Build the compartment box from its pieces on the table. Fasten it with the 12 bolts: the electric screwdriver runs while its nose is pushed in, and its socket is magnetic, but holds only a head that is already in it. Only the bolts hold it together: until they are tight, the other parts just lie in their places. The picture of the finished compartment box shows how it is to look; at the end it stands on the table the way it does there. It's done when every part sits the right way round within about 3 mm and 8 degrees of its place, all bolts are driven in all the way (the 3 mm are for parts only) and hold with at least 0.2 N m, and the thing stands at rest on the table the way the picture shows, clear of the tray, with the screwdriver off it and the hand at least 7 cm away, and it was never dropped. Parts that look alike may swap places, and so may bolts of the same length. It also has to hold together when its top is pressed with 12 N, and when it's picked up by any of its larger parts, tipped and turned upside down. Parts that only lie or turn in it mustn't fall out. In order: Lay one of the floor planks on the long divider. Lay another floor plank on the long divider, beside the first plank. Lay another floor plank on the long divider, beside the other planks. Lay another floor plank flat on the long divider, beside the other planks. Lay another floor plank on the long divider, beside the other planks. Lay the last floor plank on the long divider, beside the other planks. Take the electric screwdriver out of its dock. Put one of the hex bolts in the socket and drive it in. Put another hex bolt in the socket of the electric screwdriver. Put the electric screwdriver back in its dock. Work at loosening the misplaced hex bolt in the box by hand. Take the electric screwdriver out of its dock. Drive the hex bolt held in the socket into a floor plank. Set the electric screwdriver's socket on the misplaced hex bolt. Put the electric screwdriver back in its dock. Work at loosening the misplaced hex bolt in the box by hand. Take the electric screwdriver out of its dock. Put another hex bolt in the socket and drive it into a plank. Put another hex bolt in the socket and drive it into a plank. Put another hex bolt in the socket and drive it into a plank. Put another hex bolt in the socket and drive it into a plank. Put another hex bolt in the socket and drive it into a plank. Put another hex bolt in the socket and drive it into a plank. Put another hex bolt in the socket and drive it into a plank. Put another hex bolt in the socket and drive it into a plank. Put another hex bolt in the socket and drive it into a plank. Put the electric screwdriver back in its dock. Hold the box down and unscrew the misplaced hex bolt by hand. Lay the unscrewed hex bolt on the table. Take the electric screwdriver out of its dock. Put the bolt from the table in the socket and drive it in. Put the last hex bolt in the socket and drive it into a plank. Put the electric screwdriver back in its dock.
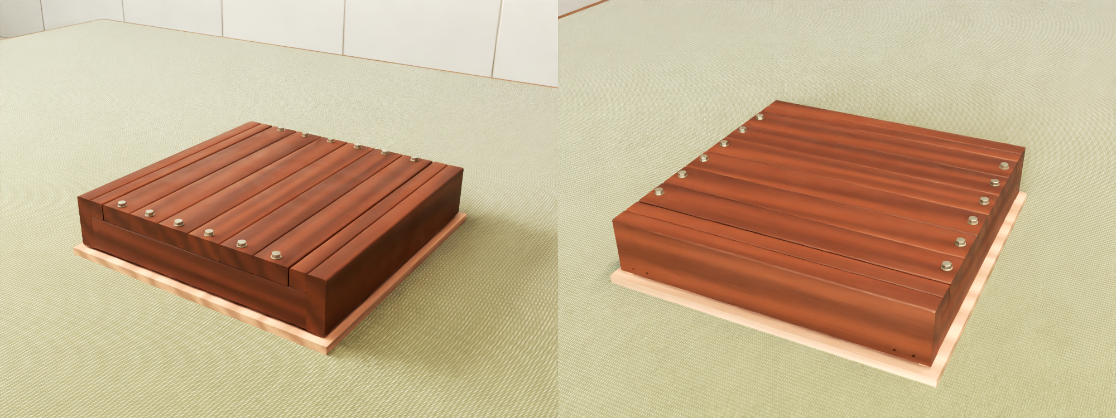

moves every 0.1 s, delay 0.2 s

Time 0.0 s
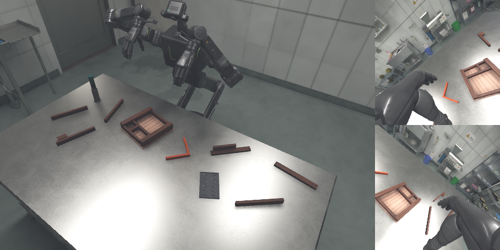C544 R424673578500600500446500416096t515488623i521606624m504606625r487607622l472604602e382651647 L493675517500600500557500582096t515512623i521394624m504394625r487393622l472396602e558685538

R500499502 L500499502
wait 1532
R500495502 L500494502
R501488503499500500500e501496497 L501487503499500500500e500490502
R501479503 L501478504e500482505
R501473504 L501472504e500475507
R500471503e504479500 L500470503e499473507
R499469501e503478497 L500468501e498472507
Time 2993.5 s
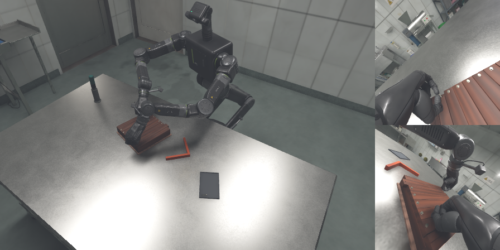C544 R434760532500593464496464407000t534568599i521543563m505540564r490538559l478537555e418716648 L427756479499600500570500572000t517462606i519447607m507455563r490457556l478458551e520723514

L499500500500482499500
L499500501500482500500
L499500501500482500500
L499500500500482500500
L499501501500483500500t502493496
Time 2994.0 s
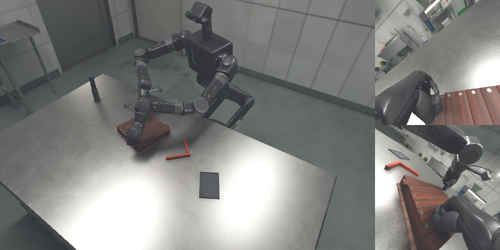C544 R434760532500593464496464407000t534568598i521543563m505540564r490538559l478537555e418716647 L428756479499600500542500591000t517463607i519447607m507455563r490457556l478458551e515722517

L500501501499483499500
Rt499488510 L500501500500482499500
L499501500500482500500
L499501500500482500500
L500501500500483500500
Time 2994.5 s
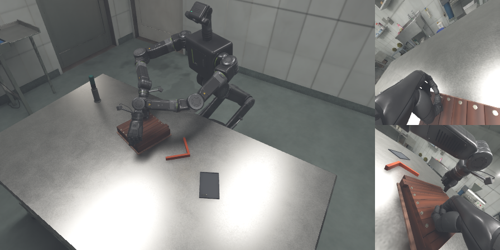C544 R434760532500593464496464407000t534568598i521543563m505540564r490538559l478537555e418716647 L428756479500600500513500599000t517463606i519447607m507455563r490457556l478458551e508720522

L500500500500483499500
L500500500500484499500
L500501500500489500500
hold
hold
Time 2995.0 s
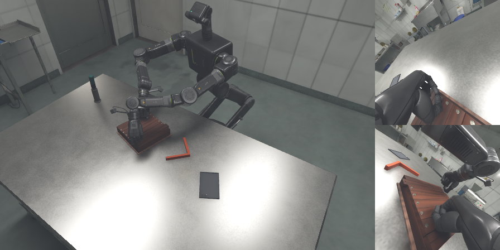C544 R433760532500593464495464407000t534568598i521543563m505540564r490538559l478537555e418716647 L428756479500600500484500599000t517463606i519446608m507455563r490457556l478458551e499714529

hold
Rt498488509
hold
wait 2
L500500500
L500499500
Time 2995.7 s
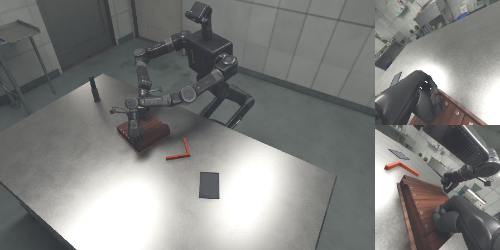C544 R433760532500593464495464407000t534568598i521543563m505540564r490538559l478537555e418716647 L428756479499600500482500598000t517462606i519446608m507455563r490457556l478458551e498713530

L500498500
hold
L500497500
hold
Rt498489510 L501497499
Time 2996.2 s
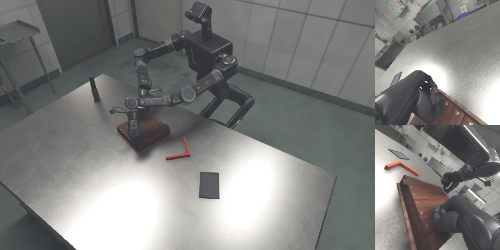C544 R433760532500593464496464407000t534568598i521543563m505540564r490538559l478537555e418716647 L428756480500600500482500598000t518462606i519446608m507455563r490457556l478458551e498713530

L501499499
Lt500496498
hold
hold
Li500504499
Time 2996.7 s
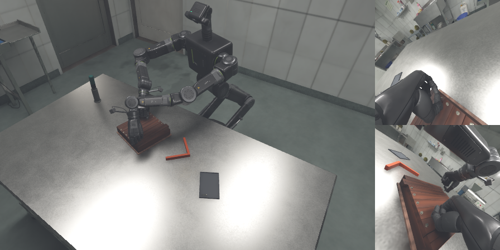C544 R433760532500593464496464407000t534568598i521543563m505540564r490538559l478537555e418716648 L428755479499600500482500598000t518460605i520449606m507455563r490457556l478458551e498713529

hold
Rt497488509 Lt501495498
Li501504498
hold
Lt501494497
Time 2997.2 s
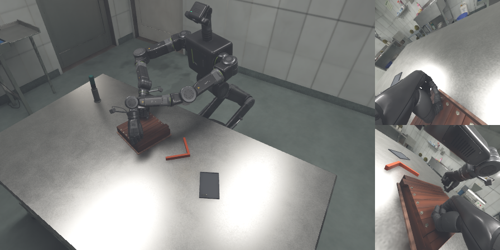C544 R434760532500593464496464407000t534568598i521543563m505540564r490538559l478537555e418716648 L428755479499600500482500598000t518460605i519449607m507455563r490457556l478458551e498713529

hold
hold
hold
hold
hold
hold
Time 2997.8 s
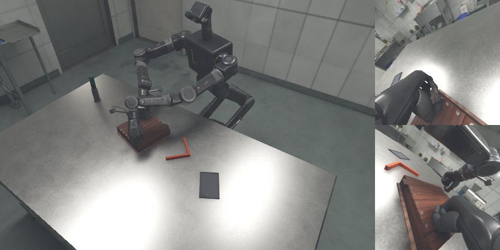C544 R434760532500593464496464407000t534568598i521543563m505540564r490538559l478537555e418716648 L428755479499600500482500598000t518459606i520449607m507455563r490457556l478458551e498713530

Rt498488510
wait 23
L500499500500502500500t500495498i500503498
L500497500500505500500t500500499i500498500m500501504r500502502l500500502
L501496500500511500500t500507501i499491501m500502508r500502506l501503505
L501496500500518500500t500510502i499489501m500501509l501502507
L500498500500525500500
L499499499500530500500t500504500m499499504r500500502l500500503
L500500500500532500500i499499500r500500502l500500502
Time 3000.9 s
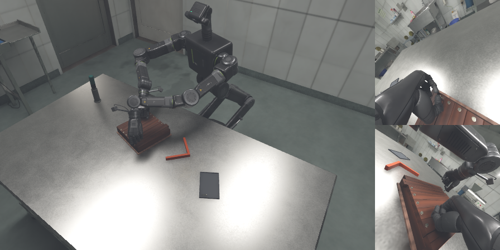C544 R434760532500593464496464407000t534568598i521543563m505540564r490538559l478537555e418716647 L428754479500600500497500600001t518465606i519441608m507457570r490460561l479461556e502716525

L500499500500533500500m500500501r500500502
L500499500500533500500r500500502
L500499499500533500500r500500502e522503485
L501499499501534500500
L501499499501533500500
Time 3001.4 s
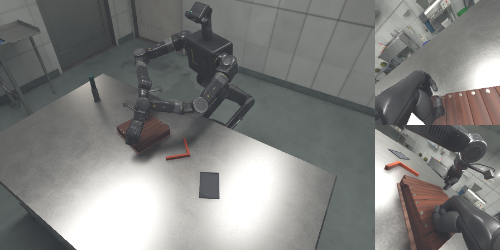C544 R434760532500593464496464407000t534568598i521543563m505540564r490538559l478537555e418716648 L427753479500600500551500586007t518469606i518437608m506457574r490460564l479461559e515723517

L500499500500533501500
L499499500500533501500
L499499500500533500500
L500498499500533500500
L500499500500532500500
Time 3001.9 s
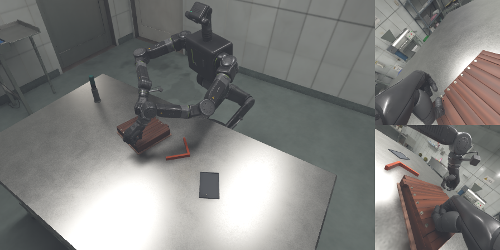C544 R434760532500593464496464407000t534568598i521543563m505540564r490538559l478537555e418716648 L427753479500600499588500547007t518469606i518437608m506457574r490460566l479461560e522722512

L500499500500530500500
L500500500500525500500
L500499500500518500500
L500499501500511500500
L500499501500505500500
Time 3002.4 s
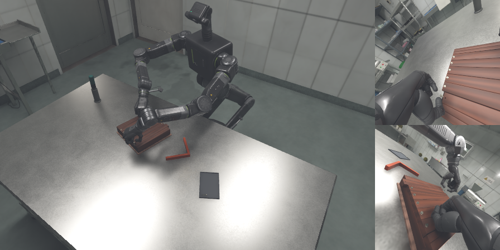C544 R434760532500593464496464407000t534568598i521543563m505540564r490538559l478537555e418716648 L426753479500600500599500490007t518469606i518437608m506457574r490460566l479461560e516716513

L500500500
hold
hold
hold
hold
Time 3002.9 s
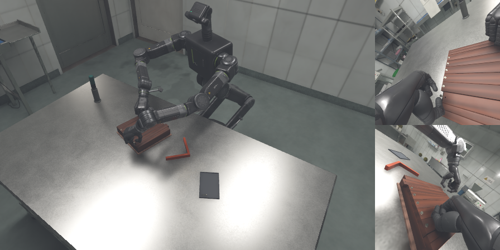C544 R434760532500593464496464407000t534568598i521543563m505540564r490538559l478537555e418716648 L426753479500600500598500480007t518469606i518437608m506457574r490460566l479461560e513713514

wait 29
L500500500500499500500t500497500i501503500
L500500500500494500500t500498499i500502499
L500500500500489500500t500496498i500504498m500500498r500500498l500500498
Rt498487509 L501501501500485500500t501494497i501505497m500500497r500500497
L500501501500482500500m500500497r500500497l501500497
L500502500500481500500t500497499m500500497r500500497
L500501500500481500500t500498500i500502500m500500497r500500497l501499498
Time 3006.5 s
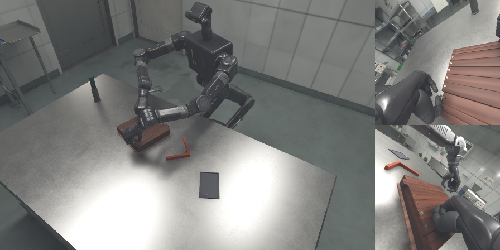C544 R434760532500593464496464407000t534568598i521543563m505540564r490538559l478537555e418716648 L426753479500600500600500493000t518464604i519441606m507457572r490460564l479461558e517716513

Rt498488510 L500501500500481500500m500500497r500500497l500500498e509505497
L500501501500482500500t500498500i500502500m500500497r500500497l500500498
L499501501500482500500t499504503i499497503m500500503r500500503l500500502
L499500500500481500500l500501503
L499500501500481500500r500500503
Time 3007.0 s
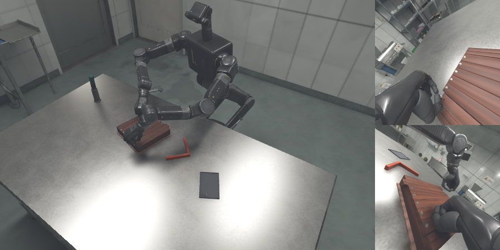C544 R434760532500593464496464407000t534568598i521542563m505540564r490538559l478537555e418716648 L426754479500600500596500527000t518460604i519445605m507457567r490460559l479460554e522721512

L500501501500482500500m500500502r500500502l500500502
L500502501500486499500m500500502r500500502l500500502
Rt498489510 L500502500500490499500m500500502r500500502
L500502501500494500500m500500502r500500502
L500502501
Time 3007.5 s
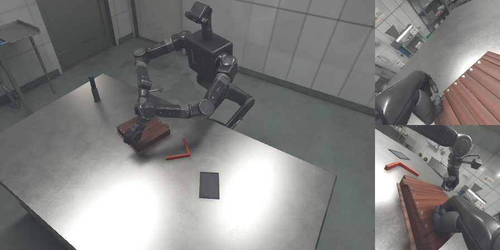C544 R434760532500593464496464407000t534568598i521542563m505540564r490538559l478537555e418716647 L426755479500600500583500555000t518465607i518441608m507457572r490460564l479461558e521722513

Rt498489509 L500502500
L500501500
hold
hold
hold
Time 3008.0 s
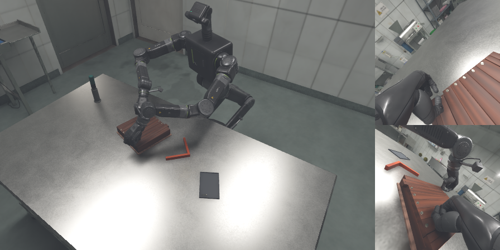C544 R434760532500593464496464407000t534568598i521543563m505540564r490538559l478537555e418716648 L426756479500600500580500560000t518465607i518441608m507457574r490460566l479461559e521723513

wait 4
Lt500498500i500503500
Lt500496500i501505500
Lt500501500i501505500
Li501505499
Lt500499498i500501498r500500499
L500500500t501494497i501503497m500500498r500500497l500499498
Lt501492496i501505497m500500497l501500497
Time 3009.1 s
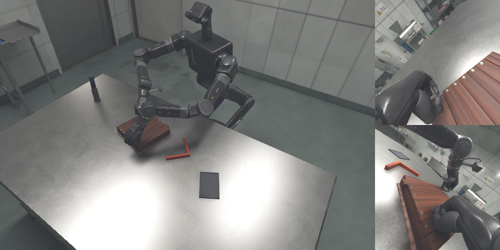C544 R434760532500593464496464407000t534568598i521543563m505540564r490538559l478537555e418716648 L426756479500600500580500560000t517464607i519446608m507457574r490460566l479461559e521723513

Lm500500497r500500497l501499497
Lm500500497r500500497l501499498
Li501506497m500500497r500500497l500500498
Lm500500497r500500497l500500498
Lm500500497r500500497l500500498
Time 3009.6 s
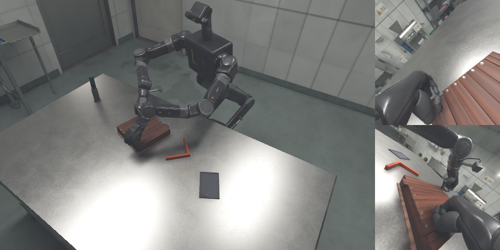C544 R434760532500593464496464407000t534568598i521543563m505540564r490538559l478537555e418716648 L426756479500600500580500559000t517463606i520447607m507457571r490460562l479460556e521723513

Lt501493497i500506496m500500497r500499497l500499498
Lm500500497l500499498
L500500500500497500500l500499498
L500500500500490500500m500499498r500499499
L500500500500483500500l500499499
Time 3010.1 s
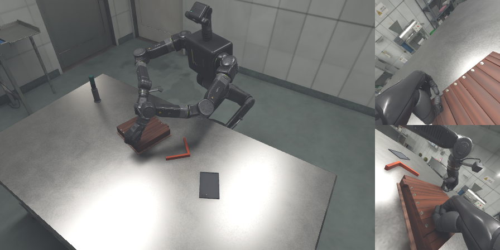C544 R434760532500593464496464407000t534568598i521543563m505540564r490538559l478537555e418716648 L426756479500600500580500560000t517463606i519447608m507457565r490459558l479459552e521723513

L500500500500480500500m500499499r499499499
L500500500500480499500m500499499r499499499
L500500501499481499500
L501500501499480500500r500499499
L501500501500481500500
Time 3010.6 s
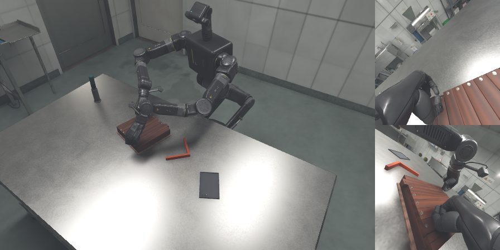C544 R434760532500593464496464407000t534568598i521543563m505540564r490538559l478537555e418716648 L427756479500600500562500579000t517463606i519447608m507455563r490458556l478458551e517723516

L501500501500480500500
L500500501500480499500
L500500501500481499500
L500500501500481500500
L500499501500481500500
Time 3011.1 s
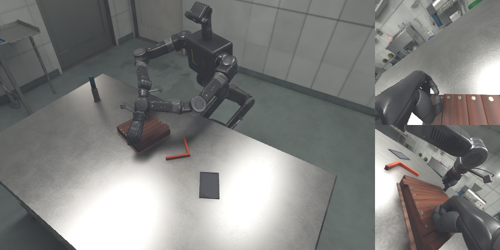C544 R434760532500593464496464407000t534568598i521543563m505540564r490538559l478537555e418716648 L427756479500600500530500595000t517463606i519447608m507455563r490457556l478458551e510722520

L500500501500480500500
L500500501500480500500
L500500501500481500500
L500500501500484500500
L501500501500491499500
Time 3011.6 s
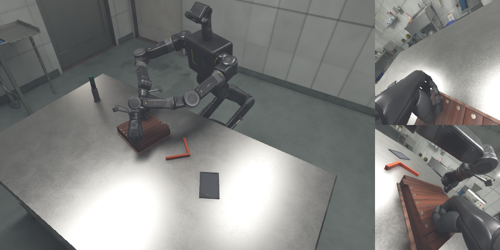C544 R434760532500593464496464407000t534568598i521543563m505540564r490538559l478537555e418716648 L428756479500600500499500600000t517463606i519447608m507455563r490457556l478458551e501717527

hold
L500500501500500500500
hold
hold
hold
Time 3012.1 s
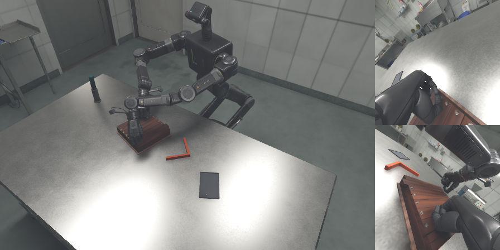C544 R434760532500593464496464407000t534568598i521543563m505540564r490538559l478537555e418716648 L428756480500600500480500598000t518463606i519446608m507455563r490457556l478458551e496712531

L500499500t501496499i501504498
L500496500500503500500t500499500i500501500
L499494500500508500500t500501500i500499500
Rt498489509 L499494500500515500500t500503500i500498500e515508485
L500496500500521500500t500508501i499491500m500501505r500502504l500502504
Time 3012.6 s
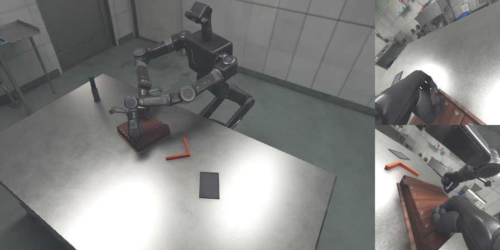C544 R434760532500593464496464407000t534568598i521543563m505540564r490538559l478537555e418716648 L428755480500600500481500598000t518462607i519447608m507455563r490457556l478458551e497713531

L501497499500528500500t500506501m500501506r500501504l500501503
L501499500501533500500t500503500i499494500m500500506r500502507l501502505
L500499499501534500500m499500506l500500503
L500499499500535500500t500500499m499500505r500500504l500500503
L500498500500535501500m500501504r500500502l500500502
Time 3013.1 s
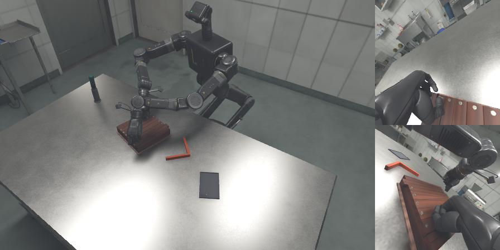C544 R434760532500593464496464407000t534568598i521543563m505540564r490538559l478537555e418716648 L427753479501600500516500599007t518469607i518439608m507456568r490459559l478459554e508719521

L500499500500534500500m500500502r500500502e521502485
L499499500500535500500l500500501
L499499499501535500500r500500501l500500501
L499499500501535501500l501501502
L500499499501535501500l501501501
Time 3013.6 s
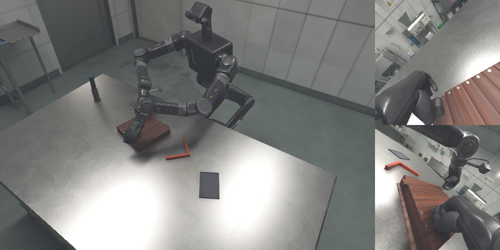C544 R434760532500593464496464407000t534568598i521543563m505540564r490538559l478537555e418716648 L427753479501600499575500566007t518469606i518437608m506456574r490460565l478460558e519722514

Rt498490508 L500499500500535500500
L500499499500534500500
L499499501500531500500
L499499501500526501500
L499499500500519501500
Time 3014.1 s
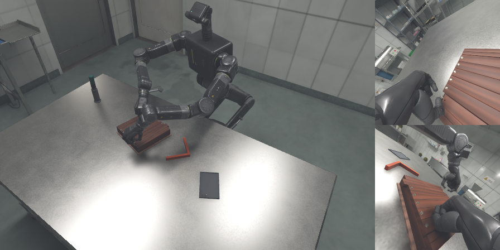C544 R434760532500593464496464407000t534568598i521543563m505540564r490538559l478537555e418716648 L426753479501600499599499510007t518469606i518437608m506456574r490460566l479461559e519718512

L500500500500513500500
L500499500
Rt498490509
hold
hold
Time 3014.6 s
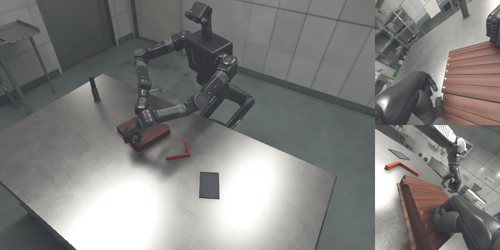C544 R434760532500593464496464407000t534568598i521543563m505540564r490538559l478537555e418716648 L425753480500600500598500479007t518469606i518437608m506456574r490460566l479461559e513712515

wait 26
Rt498489509
hold
hold
hold
hold
hold
L500500500500497500500t500498500
L500501500500492500500t500497499i500503499m500500499
L501501500500487500500t501495498i501505498m500500497r500500497l500500498
L501501500500484500500t500494497i501507497m500500497
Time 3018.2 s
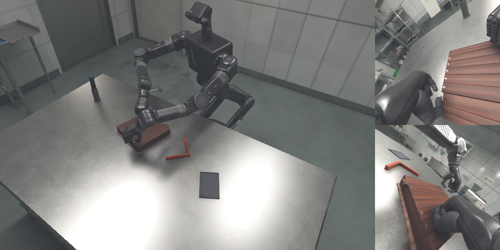C544 R434760532500593464496464407000t534568598i521543563m505540564r490538559l478537555e418716648 L425753479500600499598500481007t518468606i518437608m506456574r490460566l479461559e513713514

L501501500500482500500t500495498m500500497r500500497l501500497
L500502500500481500500t500496499i500504499m500500497r500500497
L500501500500481500500i500503500m500500497r500500497l501499498
L500500500500482500500t500498500m500500497r500500497l500500498
L501501500500482500500t499505503i499496503m500500506r500500505l499500503e506503498
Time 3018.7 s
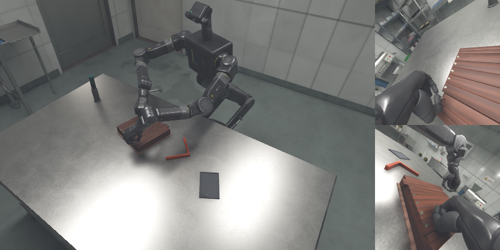C544 R434760532500593464496464407000t534568598i521543563m505540564r490538559l478537555e418716648 L426754479500600500600500510000t518461604i519444605m506457569r490460562l479461556e519719512

L500502500500481500500l499499504
L500501500500481500500t500504502r500499504l500499503
L501501500500481500500i500499500r500500501l500500501
L501501500500483500500l500501501
L500502500500487500500
